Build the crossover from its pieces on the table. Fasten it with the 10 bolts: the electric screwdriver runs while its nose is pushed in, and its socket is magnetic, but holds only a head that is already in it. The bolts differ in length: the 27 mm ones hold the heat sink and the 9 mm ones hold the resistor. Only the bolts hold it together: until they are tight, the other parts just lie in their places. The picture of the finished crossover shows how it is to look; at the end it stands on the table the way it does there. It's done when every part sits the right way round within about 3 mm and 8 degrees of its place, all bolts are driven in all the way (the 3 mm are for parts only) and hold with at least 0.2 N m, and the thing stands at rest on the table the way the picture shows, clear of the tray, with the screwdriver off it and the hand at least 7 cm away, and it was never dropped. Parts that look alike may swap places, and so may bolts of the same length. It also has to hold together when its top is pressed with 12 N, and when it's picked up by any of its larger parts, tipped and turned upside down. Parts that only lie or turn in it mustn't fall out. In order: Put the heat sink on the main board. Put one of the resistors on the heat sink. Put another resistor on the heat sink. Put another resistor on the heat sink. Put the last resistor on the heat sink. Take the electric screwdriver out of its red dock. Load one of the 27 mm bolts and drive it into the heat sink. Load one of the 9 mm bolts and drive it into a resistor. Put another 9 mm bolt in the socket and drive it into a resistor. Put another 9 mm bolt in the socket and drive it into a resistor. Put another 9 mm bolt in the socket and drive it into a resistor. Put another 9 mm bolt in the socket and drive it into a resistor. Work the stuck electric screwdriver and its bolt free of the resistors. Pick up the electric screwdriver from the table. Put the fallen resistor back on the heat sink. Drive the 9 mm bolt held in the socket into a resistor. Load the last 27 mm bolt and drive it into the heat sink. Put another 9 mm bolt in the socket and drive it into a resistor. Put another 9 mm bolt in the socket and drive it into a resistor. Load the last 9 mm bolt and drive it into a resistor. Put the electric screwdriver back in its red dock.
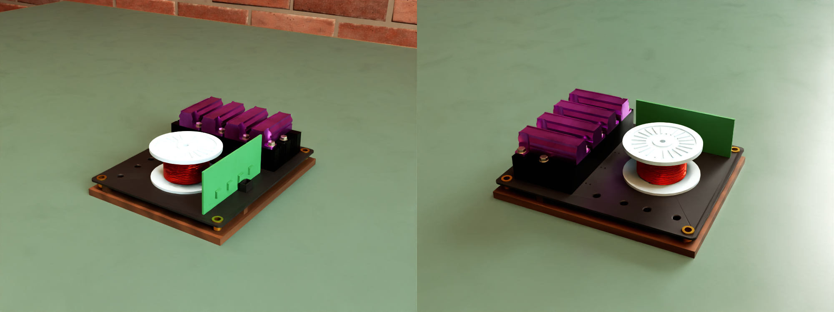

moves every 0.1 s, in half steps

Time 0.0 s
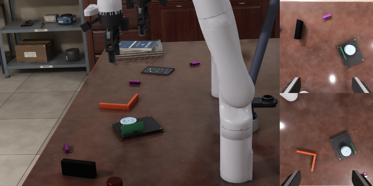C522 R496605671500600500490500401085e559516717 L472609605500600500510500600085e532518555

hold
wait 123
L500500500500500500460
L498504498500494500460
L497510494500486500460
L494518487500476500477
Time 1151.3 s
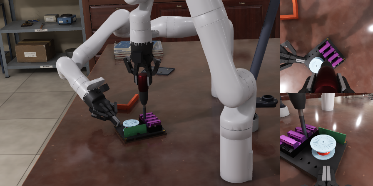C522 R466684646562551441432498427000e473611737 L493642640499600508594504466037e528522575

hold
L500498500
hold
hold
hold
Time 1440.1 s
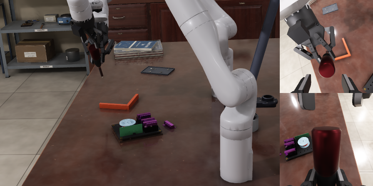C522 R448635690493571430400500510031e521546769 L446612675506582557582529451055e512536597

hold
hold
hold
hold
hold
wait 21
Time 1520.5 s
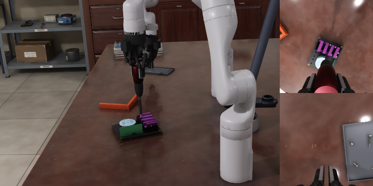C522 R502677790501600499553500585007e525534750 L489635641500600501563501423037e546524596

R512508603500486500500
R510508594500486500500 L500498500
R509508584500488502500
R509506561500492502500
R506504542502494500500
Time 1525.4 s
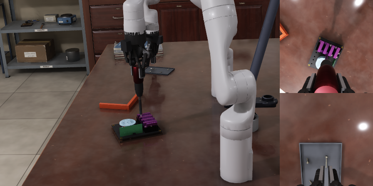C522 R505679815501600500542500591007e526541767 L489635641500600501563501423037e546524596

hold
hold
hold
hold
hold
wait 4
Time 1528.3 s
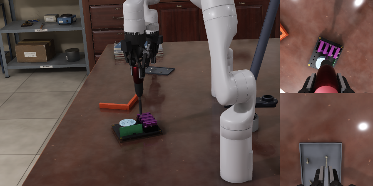C522 R505679815501600500542500591007e526541767 L489635641500600501563501423037e546524596

R500516500 L502508498
R500530498500502500500 L501518496
R502536498 L502520498
R500532502 L502516500
R502524500 L502510500
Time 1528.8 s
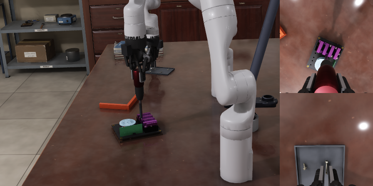C522 R505685815501600499542500591007e524544770 L489639641500600501563501423037e546525597

R502516500 L500506500
R502508500 L500502502
L502500502
L500500502
L496498501
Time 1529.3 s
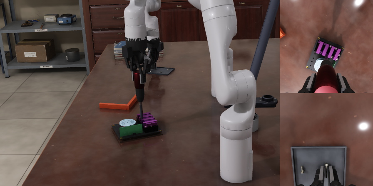C522 R505687815500600500542500591007e524545771 L489640641500600501563501423037e545525598

L497498496
L501498494
L504500497
L505500503500500498500
L501500504
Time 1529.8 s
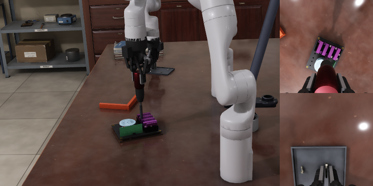C522 R505687815500600500542500591007e524545771 L489640641500600501563501423037e545525597

L496500503
L498504500
L504506499
L502508500
L498506498
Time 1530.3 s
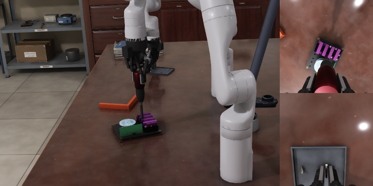C522 R505687815500600500542500591007e524545771 L489640641500600501563501423037e545525598

L497506496
L501506494
L504506497
L504506501
L501506504
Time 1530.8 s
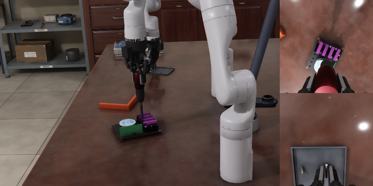C522 R505687815500600500542500591007e524545771 L489640641501600501563501423037e545525597

L496506503
L498506498
hold
L502506498
hold
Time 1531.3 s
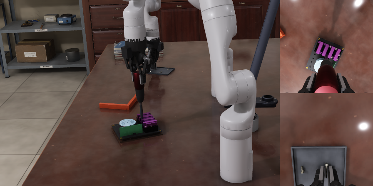C522 R505687815500600500542500591007e524545771 L489640641501600501563500423037e545525598

hold
hold
hold
hold
hold
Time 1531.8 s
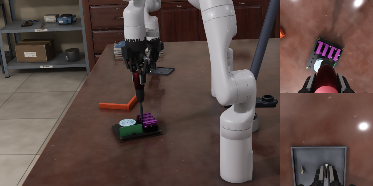C522 R505687815500600500542500591007e524545771 L489640641501600501563500423037e545525598

hold
hold
hold
hold
hold
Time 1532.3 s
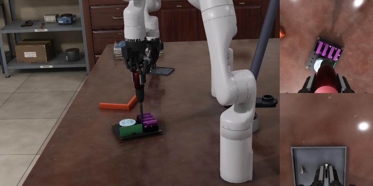C522 R505687815500600500542500591007e524545771 L489640641501600501563500423037e545525598

hold
hold
hold
hold
hold
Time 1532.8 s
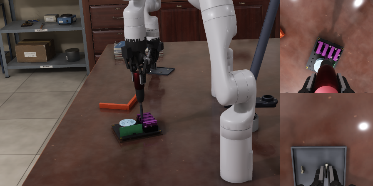C522 R505687815500600500542500591007e524545771 L489640641501600501563500423037e545525598

hold
hold
hold
hold
hold
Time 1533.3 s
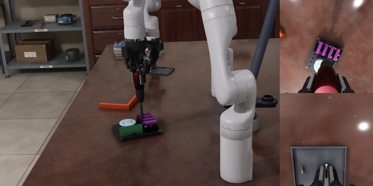C522 R505687815500600500542500591007e524545771 L489640641501600501563500423037e545525598

hold
hold
hold
hold
hold
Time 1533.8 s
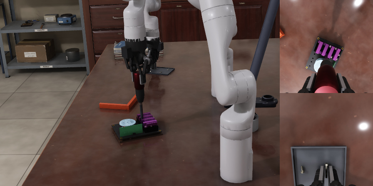C522 R505687815500600500542500591007e524545771 L489640641501600501563500423037e545525598

hold
hold
hold
hold
hold
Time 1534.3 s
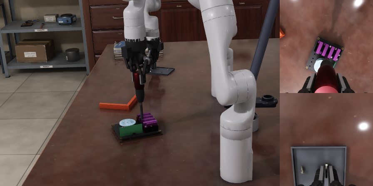C522 R505687815500600500542500591007e524545771 L489640641501600501563500423037e545525598

hold
hold
hold
hold
hold
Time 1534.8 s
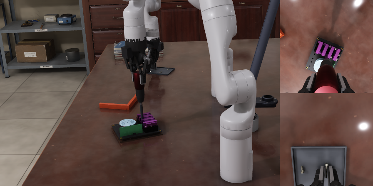C522 R505687815500600500542500591007e524545771 L489640641501600501563500423037e545525598

hold
hold
hold
hold
hold
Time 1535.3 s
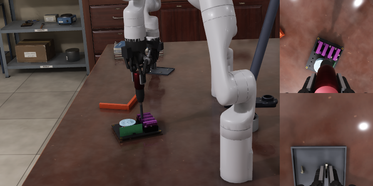C522 R505687815500600500542500591007e524545771 L489640641501600501563500423037e545525598

hold
hold
hold
hold
hold
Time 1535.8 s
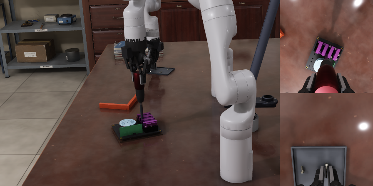C522 R505687815500600500542500591007e524545771 L489640641501600501563500423037e545525598

hold
hold
hold
hold
hold
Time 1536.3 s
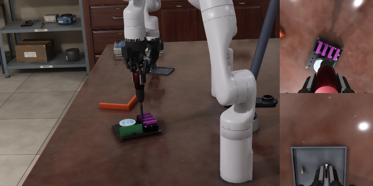C522 R505687815500600500542500591007e524545771 L489640641501600501563500423037e545525598

hold
hold
hold
hold
hold
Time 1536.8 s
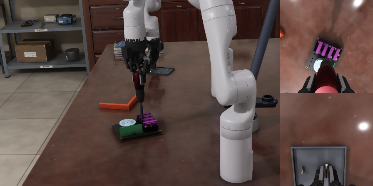C522 R505687815500600500542500591007e524545771 L489640641501600500563500423037e545525598

L500502500
L500496500
hold
hold
hold
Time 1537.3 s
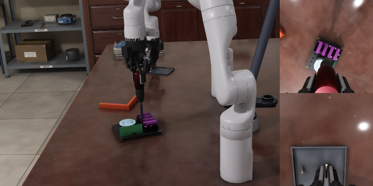C522 R505687815500600500542500591007e524545771 L489640641501600501563500423037e545525597

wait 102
L500498500
L502496502500500500500
L502494502498500502500
L498494502
L496494503
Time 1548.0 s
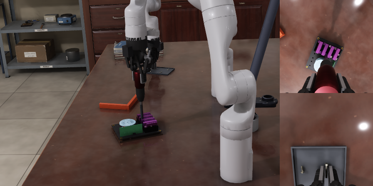C522 R505687815500600500542500591007e524545771 L489639641500600500563500423037e546525598

L496498501
hold
hold
hold
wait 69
L502500500500500498500
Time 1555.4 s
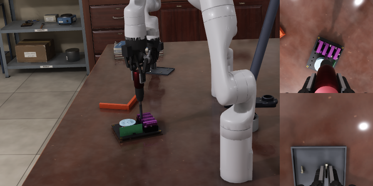C522 R505687815500600500542500591007e524545771 L489639641500600500563500423037e545525598

L502502500
L500504500
hold
hold
L500502498
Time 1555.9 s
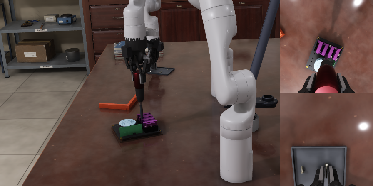C522 R505687815500600500542500591007e524545771 L489640641501600500563500423037e545525598

hold
hold
hold
hold
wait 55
L498500500
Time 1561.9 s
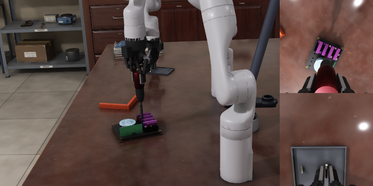C522 R505687815500600500542500591007e524545771 L489640641501600500563500423037e545525598

L496500499
L500498498
L504498497
L504500501
L501500504
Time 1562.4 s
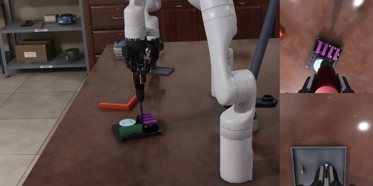C522 R505687815500600500542500591007e524545771 L489640641500600500563500423037e545525598

L497500505
L496500501
L497500496
L503500495
L504500499
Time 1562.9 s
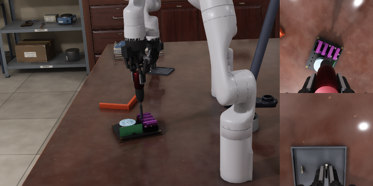C522 R505687815500600500542500591007e524545771 L489640640501600500563500423037e545525598

L503500506
L497500505
L494500499
L495500497
L502500500
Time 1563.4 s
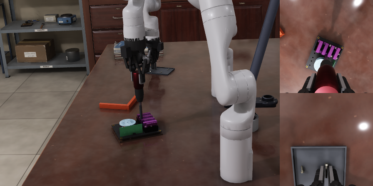C522 R505687815500600500542500591007e524545771 L489640641501600500563500423037e544525598

hold
hold
hold
hold
hold
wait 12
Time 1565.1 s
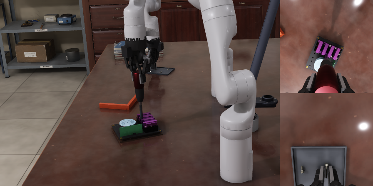C522 R505687815500600500542500591007e524545771 L489640641500600500563500423037e545525598

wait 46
L498502502
hold
hold
hold
hold
hold
hold
hold
hold
L500502500
hold
hold
hold
hold
hold
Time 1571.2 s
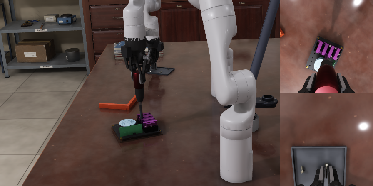C522 R505687815500600500542500591007e524545771 L489640641501600500563499423037e545525599

hold
L498502502
hold
hold
hold
hold
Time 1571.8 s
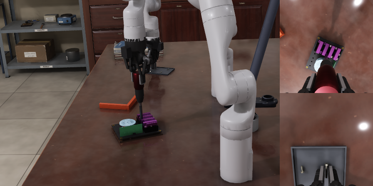C522 R505687815500600500542500591007e524545771 L489641641501600500563500423037e544525599

hold
hold
hold
hold
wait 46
L500504500
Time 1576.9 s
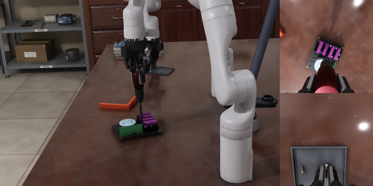C522 R505687815500600500542500591007e524545771 L489640641501600500563500423037e544525599

L500506500
L500506500
hold
hold
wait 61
L500502498
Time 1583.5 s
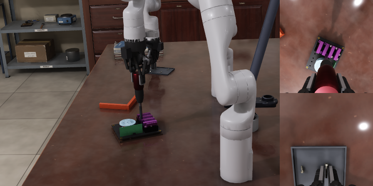C522 R505687815500600500542500591007e524545771 L489641641501600500563500423037e544526599

hold
hold
hold
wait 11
L502502498
hold
